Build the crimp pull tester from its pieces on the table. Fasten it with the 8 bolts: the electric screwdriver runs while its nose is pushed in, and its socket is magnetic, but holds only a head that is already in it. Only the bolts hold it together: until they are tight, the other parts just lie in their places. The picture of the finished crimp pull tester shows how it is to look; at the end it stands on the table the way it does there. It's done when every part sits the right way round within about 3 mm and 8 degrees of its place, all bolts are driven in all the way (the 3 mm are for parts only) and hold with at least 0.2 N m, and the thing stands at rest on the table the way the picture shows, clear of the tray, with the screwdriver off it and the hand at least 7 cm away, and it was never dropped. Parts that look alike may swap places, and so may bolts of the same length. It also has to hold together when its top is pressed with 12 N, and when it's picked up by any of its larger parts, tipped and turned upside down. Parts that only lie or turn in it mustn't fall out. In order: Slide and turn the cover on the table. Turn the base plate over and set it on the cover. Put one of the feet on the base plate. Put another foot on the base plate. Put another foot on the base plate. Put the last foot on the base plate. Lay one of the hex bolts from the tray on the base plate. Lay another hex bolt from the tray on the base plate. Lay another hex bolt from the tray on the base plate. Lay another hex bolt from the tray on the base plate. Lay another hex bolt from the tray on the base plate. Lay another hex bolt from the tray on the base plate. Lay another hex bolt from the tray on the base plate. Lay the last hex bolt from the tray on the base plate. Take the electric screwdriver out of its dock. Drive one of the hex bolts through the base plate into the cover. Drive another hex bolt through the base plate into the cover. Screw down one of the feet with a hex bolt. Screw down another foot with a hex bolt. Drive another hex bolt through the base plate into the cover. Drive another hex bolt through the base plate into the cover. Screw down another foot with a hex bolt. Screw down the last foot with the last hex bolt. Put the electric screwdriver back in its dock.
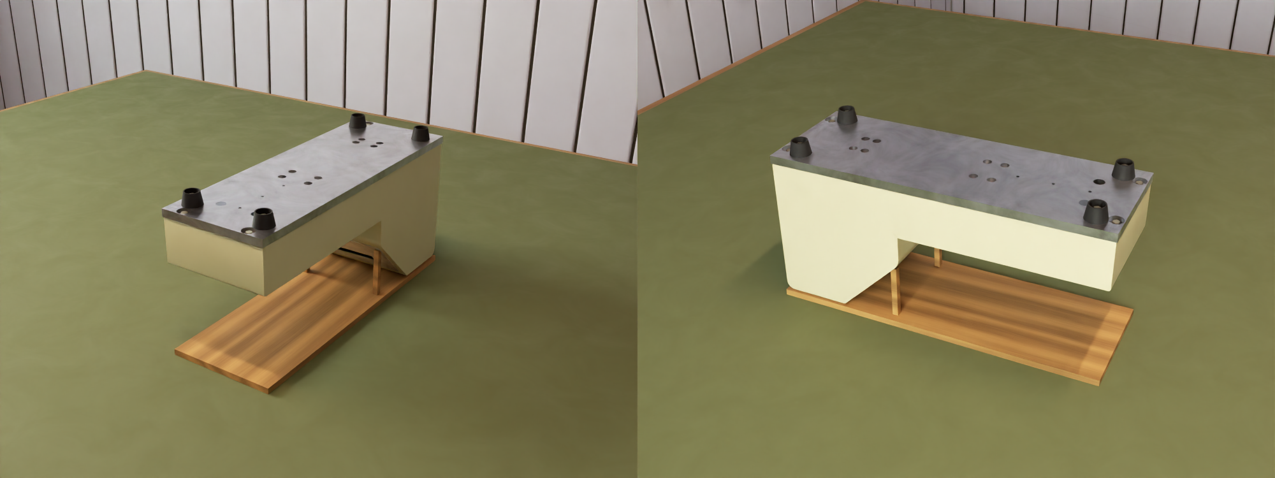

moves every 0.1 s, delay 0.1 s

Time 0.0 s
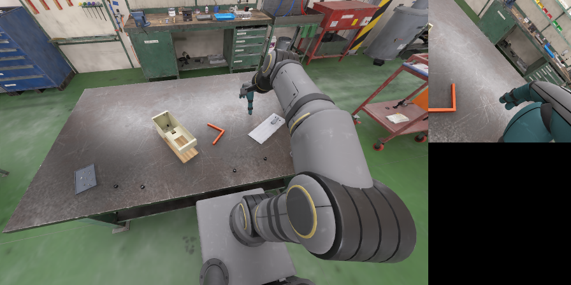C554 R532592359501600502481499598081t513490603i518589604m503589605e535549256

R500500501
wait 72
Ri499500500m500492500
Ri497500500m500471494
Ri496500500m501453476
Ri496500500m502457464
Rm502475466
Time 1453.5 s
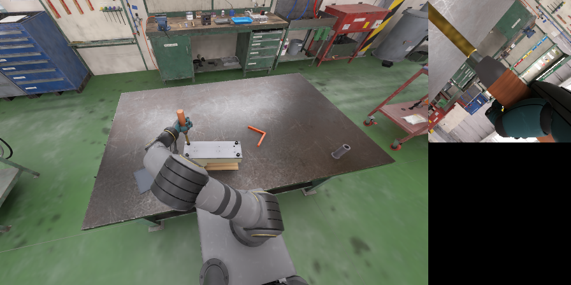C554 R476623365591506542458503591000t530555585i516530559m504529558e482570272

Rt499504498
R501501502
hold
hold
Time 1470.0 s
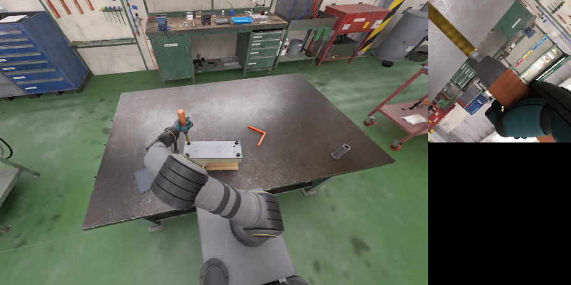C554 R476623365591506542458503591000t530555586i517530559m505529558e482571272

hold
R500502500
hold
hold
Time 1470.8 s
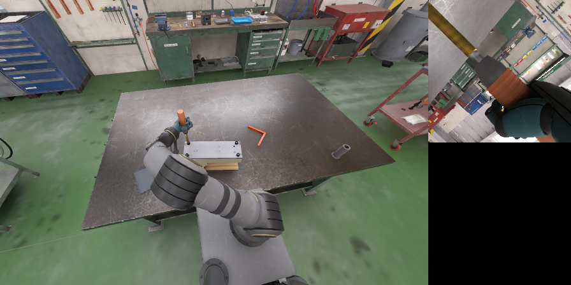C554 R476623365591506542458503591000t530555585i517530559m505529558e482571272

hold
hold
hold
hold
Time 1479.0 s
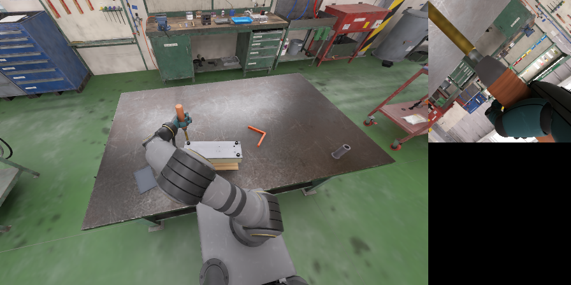C554 R476616365591505542458504591000t530555585i516530559m505529558e486567273

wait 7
Rt498504497
hold
hold
hold
Ri501508486
hold
hold
hold
Rm500509487
Rt499503498
hold
hold
hold
hold
hold
Rt499503499
hold
Rm501510488
hold
hold
hold
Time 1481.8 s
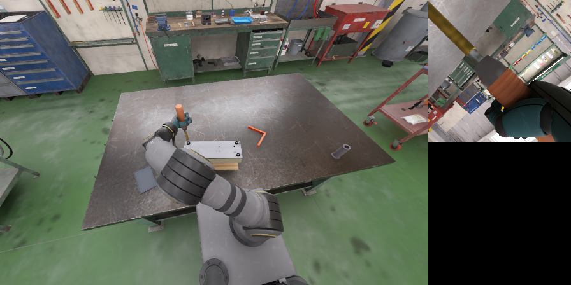C554 R476616365591505542458504591000t530555586i517530559m505529558e486567273

Rm500510488
Ri502508487
hold
hold
Rm500510489
hold
Rt498504497
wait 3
Rm499510488
hold
Ri501508487
hold
hold
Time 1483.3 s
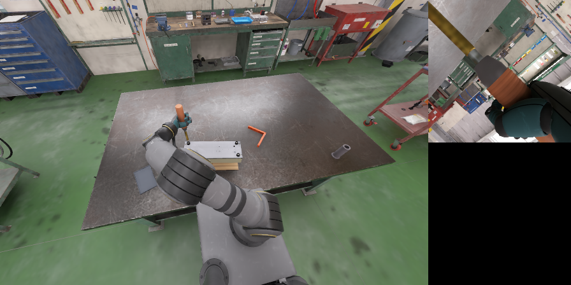C554 R476616365591505542458504591000t530555585i516530559m504529558e486567273

hold
hold
hold
Rm501510489
Rt498503499
hold
hold
Rm500510488
hold
Rt499504498
hold
hold
Rt499504497
hold
hold
hold
hold
hold
Ri502508487
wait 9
Ri501508487
hold
hold
hold
hold
Rm499510488
Rt498503498
hold
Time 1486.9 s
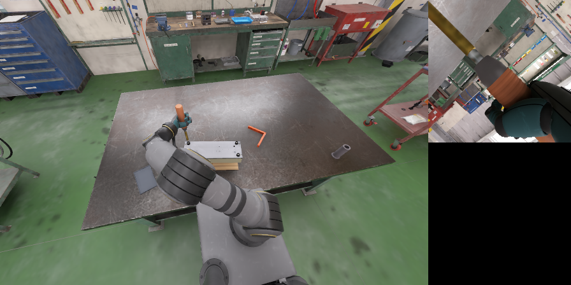C554 R476616365591505542458504591000t530555585i516530559m504530558e486567273

hold
hold
hold
Rm501510488
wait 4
R501494500
R501487500i502508487
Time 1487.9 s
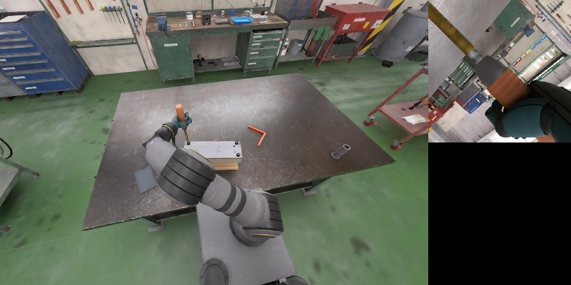C554 R476616365591505542458504591000t530555585i516530559m505530558e486567273

R501483500
R501482500
R501487500
R501492500
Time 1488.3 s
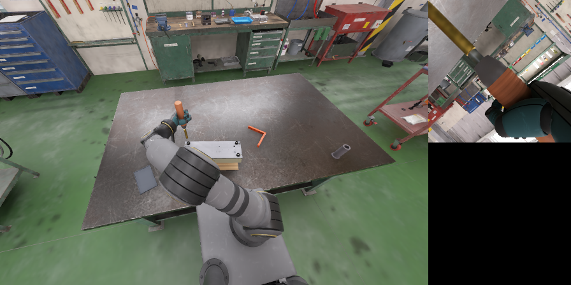C554 R476611365591505542458504591000t530555585i517530559m505530559e488565273

hold
hold
Rt499504498
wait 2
B498495500
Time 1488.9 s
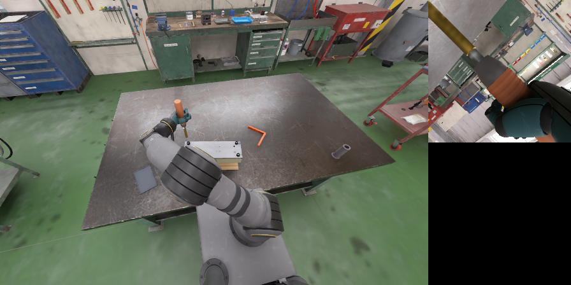C554 R476610365591505542458504591000t530555586i517530559m505530559e489564272

B494486500
Ri501508487 B489475500
B484465500
B480456501
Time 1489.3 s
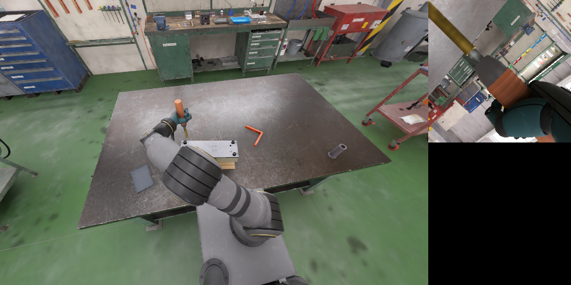C554 R482608366591505542458504591000t530555586i517530559m505530558e495562273

Rm499509487 B477449501
B474443500
B472438500
B471436501
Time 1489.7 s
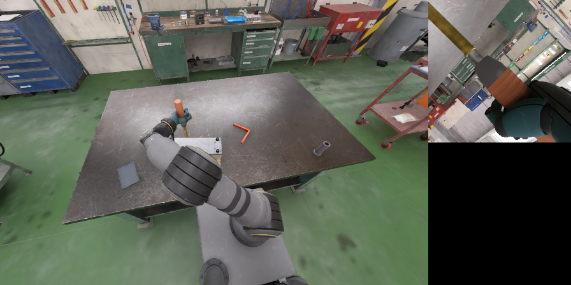C554 R484609365591505542458504591000t530555586i516530559m504529558e497563272

Rm500510488 B471436501
B472438501
B474442500
R501499501m501510488 B477449500
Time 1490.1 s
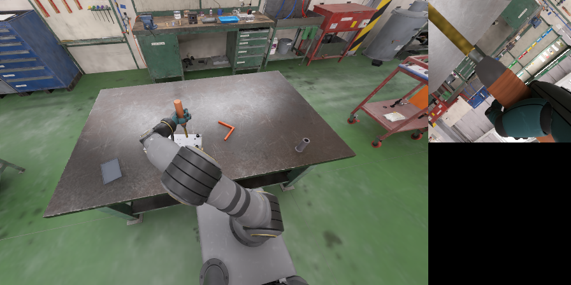C554 R479608370591505541458504591000t530555586i516530559m504529558e488562278

B480456500
B484465501
B489475501
B494487500
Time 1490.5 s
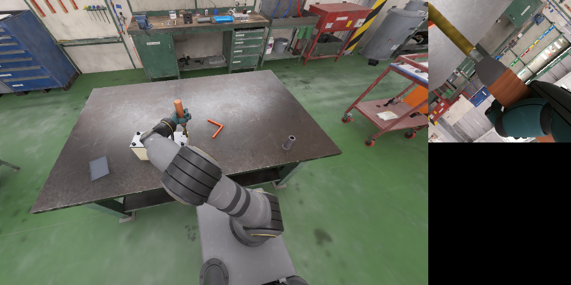C554 R475608371591505542458503591000t530555586i516530559m505529558e486562278

hold
hold
hold
hold
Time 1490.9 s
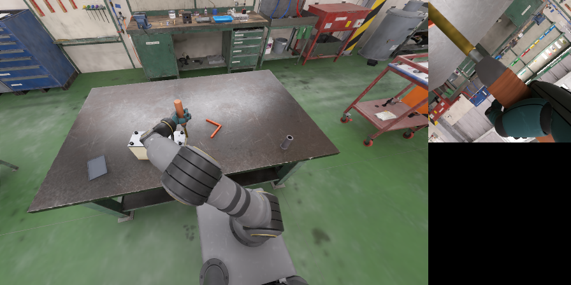C554 R479606370589505544455504589000t530555586i516530559m505529558e495560278

Ri502508487m500510489
hold
hold
hold
hold
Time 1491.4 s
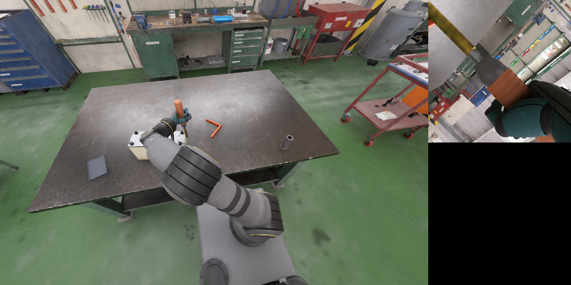C554 R476609369591505541459504591000t530555586i517530559m505529558e489563276

hold
hold
hold
hold
Ri501508487
hold
Rt498503498m499510488
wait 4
R502499501
R508502502499503501500m501510488
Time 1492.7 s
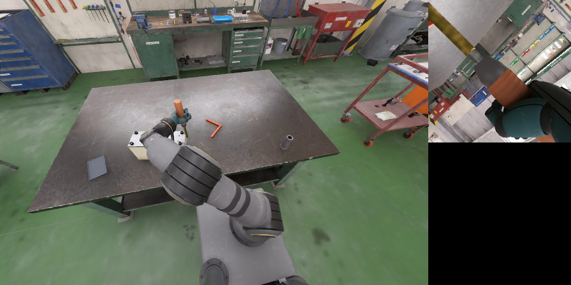C554 R476609369591505541459504591000t530555585i516530559m504529558e489563276

R520508504497509503500
R538518506495518505500
R555527506493528508500
R569536504492537511500
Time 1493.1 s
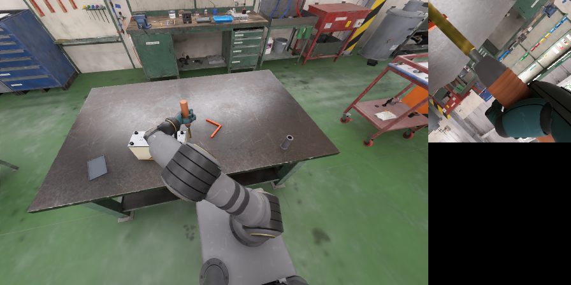C554 R486610371594509533466505594000t530555585i516530559m505529558e494561279

R578542498491546514500e501514542
R582547491492554518500i502508487
R580550482494561522500e514518556
R574551475498567525500
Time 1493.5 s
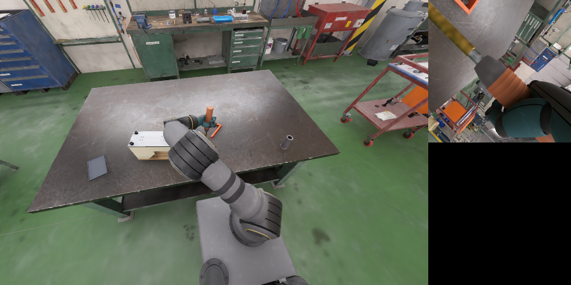C554 R508627366595524479519513597000t530555585i517530559m505529558e488568290

R566551469503572526500e533516557
R556549467508577526500
R545546467514582525500e550506546
R534540472520584521500
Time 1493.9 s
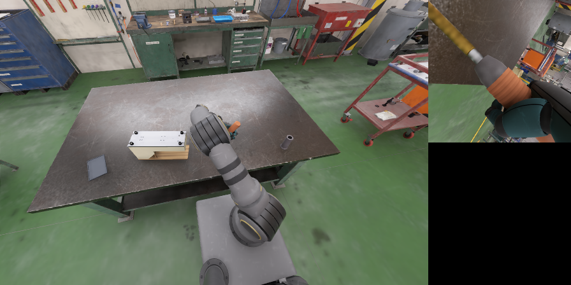C554 R527644354542546422579525556000t530555585i517530559m505529558e496573307

R524534479523583515500t499504498e552492522
R517526488523577509500
R512518495520567504500
R509511501516553501500
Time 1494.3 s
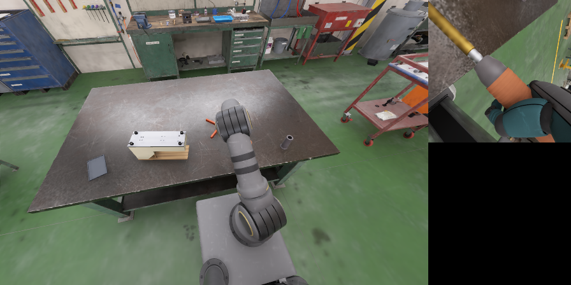C554 R532657348456567440590535474000t530555586i517530559m505529558e515572317

R506506503511536499500e517490497
R504502503506520499500m499510489
Ri501508487
hold
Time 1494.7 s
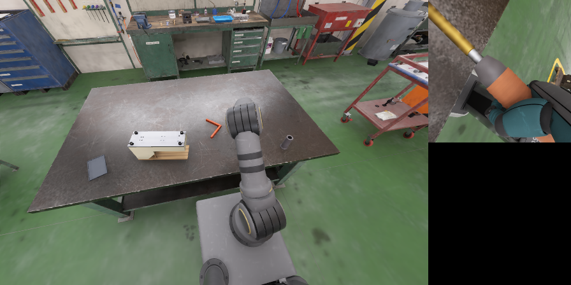C554 R532659349441572463578538451000t530555586i517530559m504529558e519570316

R501499500
R501499500501500499500
hold
hold
R501499501500503500500m501510488
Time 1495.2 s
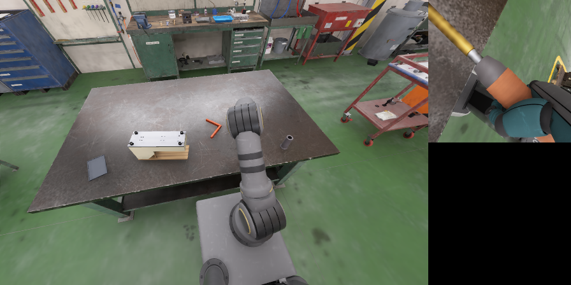C554 R533659349441572464578538450000t530555586i516530559m504530558e519569316

R502500502498510501500
R505502505495521502500t498503498
R509502509491532504500
R513502514489543507500e533520520
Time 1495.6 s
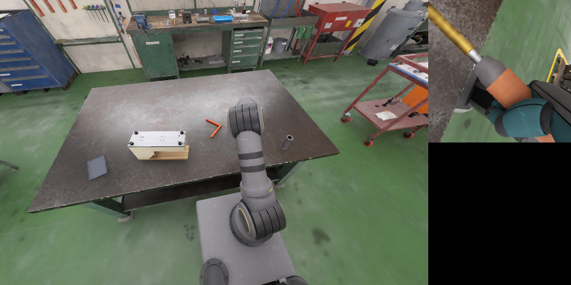C554 R533659350437571468572538442000t530555586i516530559m505529558e520570317

R519499520487553510500
R527495525488561515500e556521514
R538490531489567519500i502508487
R552484535492573524500e570513496
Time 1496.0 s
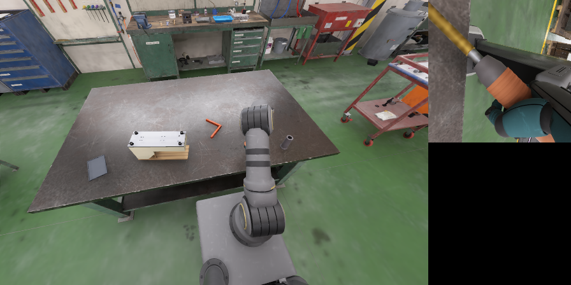C554 R537659357421562498528532410000t530555585i516530559m505529558e532577323

R568477536497577527500
R587471533503580529500
R604465525509579528500
R616461513514576525500
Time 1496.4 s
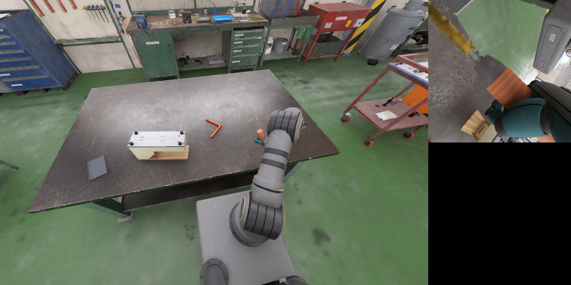C554 R557653371431541560444523420000t530555585i517530559m505529558e554581320

R622459498517570520500m499510489
R618460484518562515500
R606464474517551510500
R585471471514539506500
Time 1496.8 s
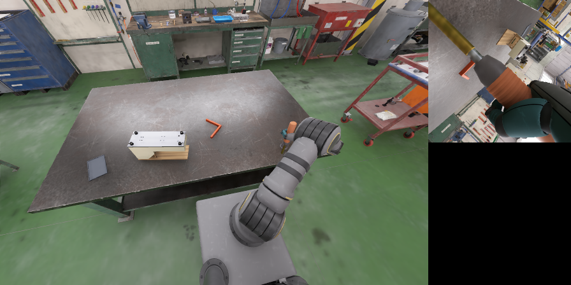C554 R599637379487517598402510485000t530555585i517530559m504530558e574575312

R557480476509526503500
R531488486505515501500
hold
R503498499
